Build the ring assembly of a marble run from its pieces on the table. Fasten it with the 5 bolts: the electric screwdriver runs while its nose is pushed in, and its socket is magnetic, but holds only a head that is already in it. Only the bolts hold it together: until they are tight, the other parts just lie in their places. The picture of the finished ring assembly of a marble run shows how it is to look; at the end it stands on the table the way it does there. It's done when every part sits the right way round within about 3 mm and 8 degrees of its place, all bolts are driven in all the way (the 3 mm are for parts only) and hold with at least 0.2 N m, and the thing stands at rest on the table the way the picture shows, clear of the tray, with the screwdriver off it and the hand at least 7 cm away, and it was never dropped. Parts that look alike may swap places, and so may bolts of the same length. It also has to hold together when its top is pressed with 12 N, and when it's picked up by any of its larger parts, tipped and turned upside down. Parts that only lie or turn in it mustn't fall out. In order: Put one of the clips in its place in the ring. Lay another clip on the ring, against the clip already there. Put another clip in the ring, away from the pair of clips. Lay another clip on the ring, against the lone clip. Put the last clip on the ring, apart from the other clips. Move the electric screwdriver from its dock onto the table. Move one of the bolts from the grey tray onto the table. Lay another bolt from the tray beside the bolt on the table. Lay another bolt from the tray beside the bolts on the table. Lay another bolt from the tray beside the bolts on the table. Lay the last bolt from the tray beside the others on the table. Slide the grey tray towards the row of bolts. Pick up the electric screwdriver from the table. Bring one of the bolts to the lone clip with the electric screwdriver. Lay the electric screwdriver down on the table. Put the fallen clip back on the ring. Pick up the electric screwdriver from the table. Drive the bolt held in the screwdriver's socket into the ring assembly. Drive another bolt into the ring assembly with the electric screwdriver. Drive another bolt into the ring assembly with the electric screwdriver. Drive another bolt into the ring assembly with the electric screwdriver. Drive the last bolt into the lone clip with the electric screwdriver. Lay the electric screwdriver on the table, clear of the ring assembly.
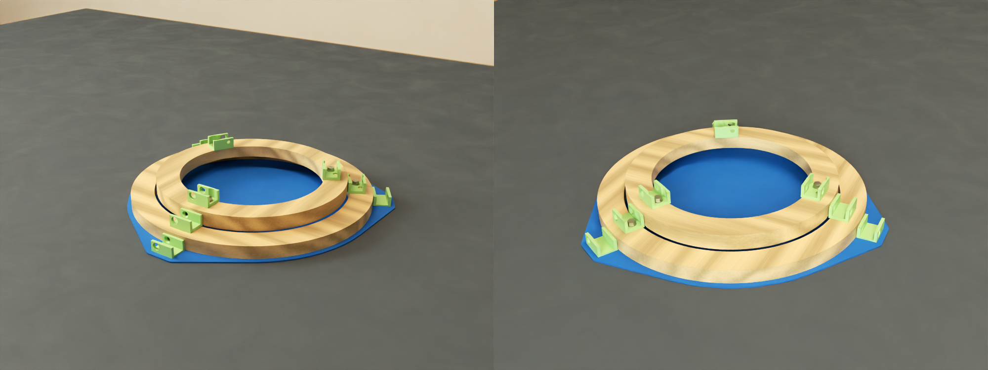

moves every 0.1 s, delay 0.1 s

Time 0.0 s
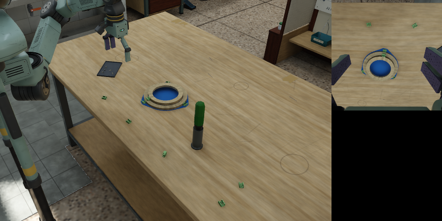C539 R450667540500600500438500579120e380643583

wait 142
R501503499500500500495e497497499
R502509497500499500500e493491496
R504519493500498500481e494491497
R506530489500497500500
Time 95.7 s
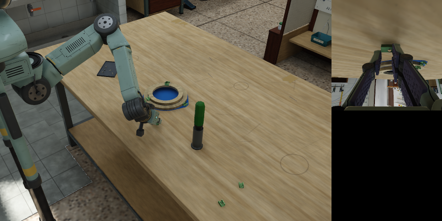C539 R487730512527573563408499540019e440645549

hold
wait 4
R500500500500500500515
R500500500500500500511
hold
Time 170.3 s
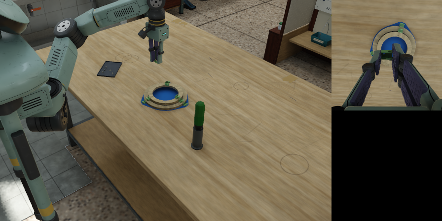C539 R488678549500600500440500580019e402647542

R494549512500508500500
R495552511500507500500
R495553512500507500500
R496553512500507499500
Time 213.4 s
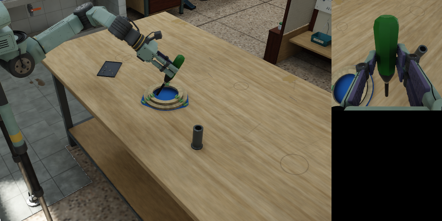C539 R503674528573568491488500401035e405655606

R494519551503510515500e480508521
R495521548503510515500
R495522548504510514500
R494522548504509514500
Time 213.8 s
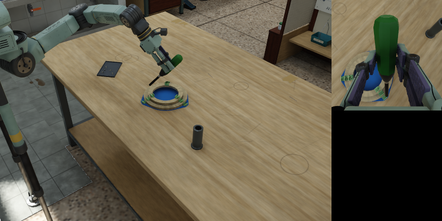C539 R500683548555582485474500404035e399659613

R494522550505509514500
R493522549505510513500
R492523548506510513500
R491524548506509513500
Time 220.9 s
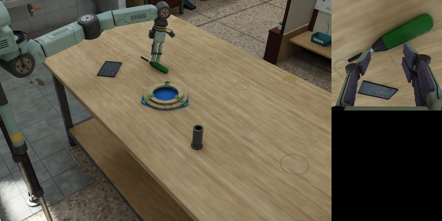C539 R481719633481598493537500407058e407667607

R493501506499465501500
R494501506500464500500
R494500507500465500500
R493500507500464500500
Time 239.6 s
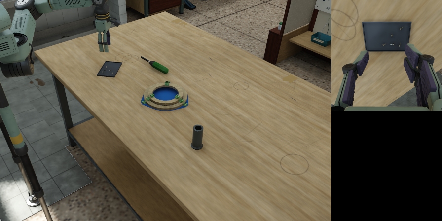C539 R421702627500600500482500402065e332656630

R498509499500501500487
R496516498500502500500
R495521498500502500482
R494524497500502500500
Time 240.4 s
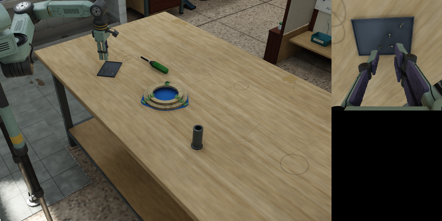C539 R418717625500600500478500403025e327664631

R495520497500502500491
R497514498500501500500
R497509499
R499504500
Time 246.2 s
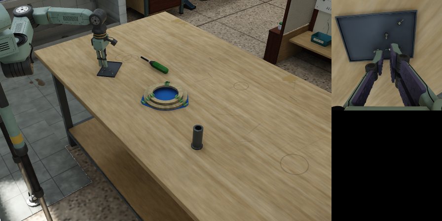C539 R416726624500600500475500403012e326667632

R511505498
R516508496
R518510495500499500500
R517510495
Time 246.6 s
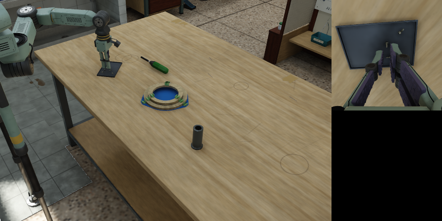C539 R422728623500600500476500403012e332668633

R512509497
R507509498
R503507499
R501504499
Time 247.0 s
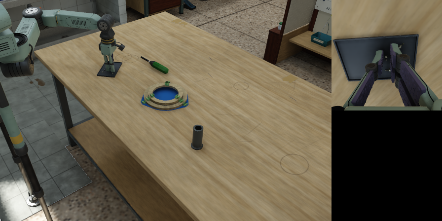C539 R425732622500600500476500403012e336670633

R500502500
R500501500
R500501500
hold
hold
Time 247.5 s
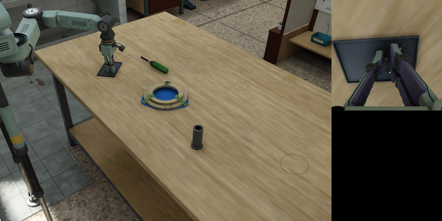C539 R425733622500600500476500403012e336670634

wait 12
R500501500
R500502500
hold
hold
hold
hold
hold
hold
hold
R500500501
R499500501500499500494
R499500501500499500494
R500497500500500500494
R501499500
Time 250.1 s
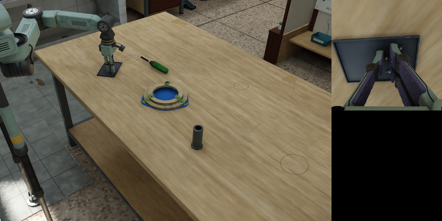C539 R425733622500600500477500403007e335670633

hold
R500502500
hold
hold
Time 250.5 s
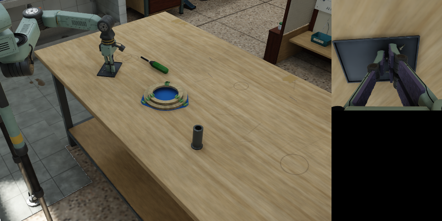C539 R425732622500600500477500403006e335670633

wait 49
R500499500
R499497500
R503494499
R509491497500499500500
R521492494500498500500
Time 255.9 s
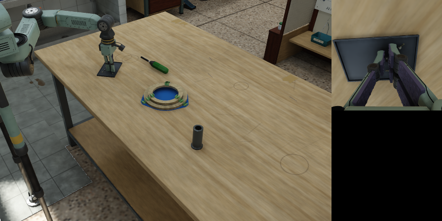C539 R426731621500600500477500403006e337669633

R531494491500497500500
R535499489500497500500
R531504491500497500500
R521508494
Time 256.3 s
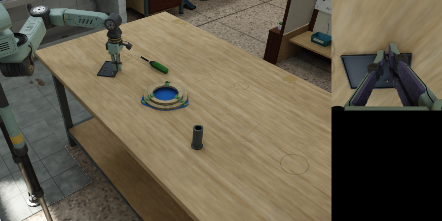C539 R439730618499600500481500402006e350668633

R511510496
R504508498501499499500
R502505499
hold
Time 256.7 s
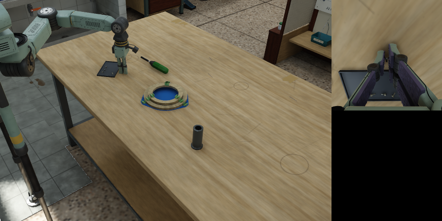C539 R442733616500600500482500402006e353670633

R500501500499500500506
hold
R499500500500500500500
hold
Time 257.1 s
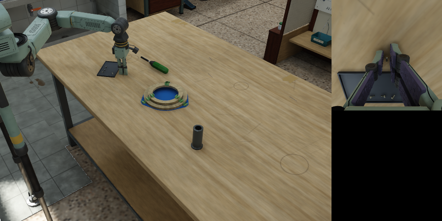C539 R442733616500600500482500402012e353670633

hold
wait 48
R500498500
R500496500
R498493501500496500500
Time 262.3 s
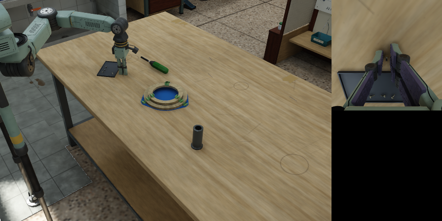C539 R442732616500600500482500402012e353669633

R495492501500489500500
R492492502500481500500
R489494503500474500500
R487496504500469500500
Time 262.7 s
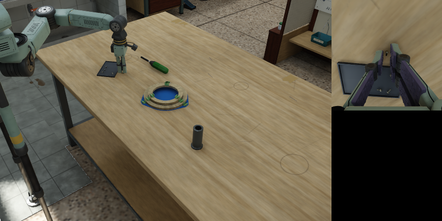C539 R440729617500600500501500400013e350667633

R485498505500465500500
R484498504500464500500
R483498504500464500500e483496500
R483497503500464500500
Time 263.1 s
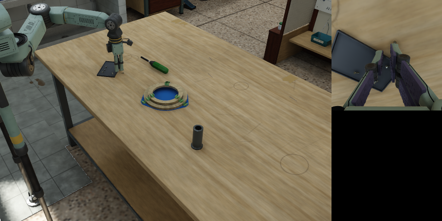C539 R434728619500600500548500413013e343664633

R484498502499464500500
R484497503499463500500
R485496503500464501500
R485496504500464501500
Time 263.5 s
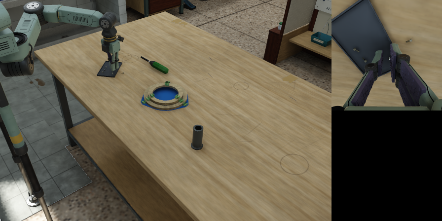C539 R427727620501600500585499448012e336661632

R485498504500464500500
R486498503500465500500
R487498503500468500500
R489498503500474500500
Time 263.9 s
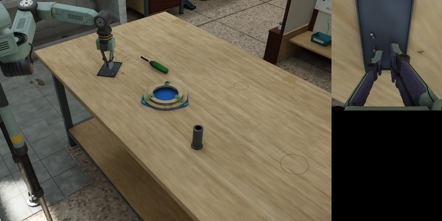C539 R421726621500600500600500495013e331657631

R492499502500482500500
R496499501499490500500e496501500
hold
R499500500500499500500
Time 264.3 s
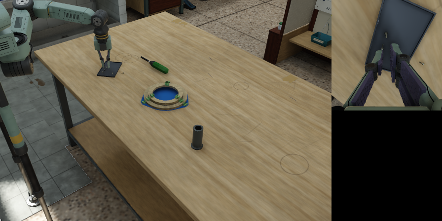C539 R418725622500600499598500518013e328657630

R500500500
hold
hold
hold
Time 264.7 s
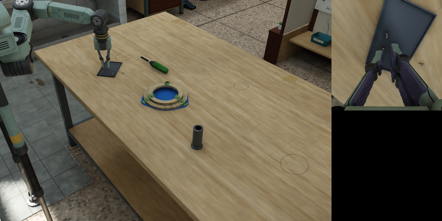C539 R418725622500600500598500518013e328657630

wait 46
R500501501
R500503503
R499506507
R498508511
R498510512
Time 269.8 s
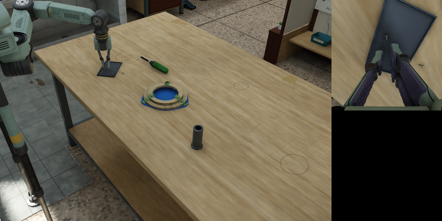C539 R418727624500600500598500518013e328658631

R498510512
R498509509
R499508506
R500507502
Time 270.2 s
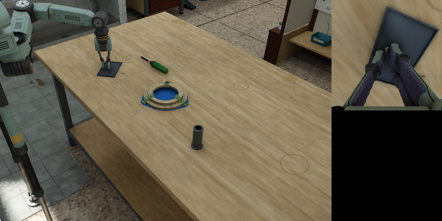C539 R417731628500600500598500518013e327660631

R500505500
hold
hold
hold
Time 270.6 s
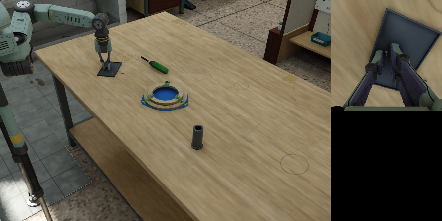C539 R417733629500600500598500518013e327661631

hold
hold
hold
R500501500500500500488
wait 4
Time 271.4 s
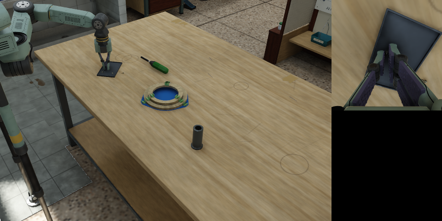C539 R417733628500600500598500518007e327661631

hold
hold
R500500500
hold
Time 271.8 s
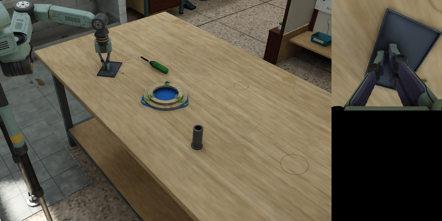C539 R417733628500600500598500518006e327661631

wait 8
R500499500
R500497501500501500500
R502495500500504500500
R504493499500509500500
R507494498500517500500
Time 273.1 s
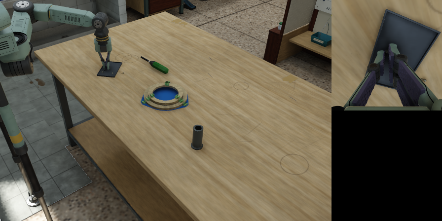C539 R418731629500600500599500515006e328660631

R509497498500524500500
R512499497500529500500
R514499497500532500500
R515499497500533500500
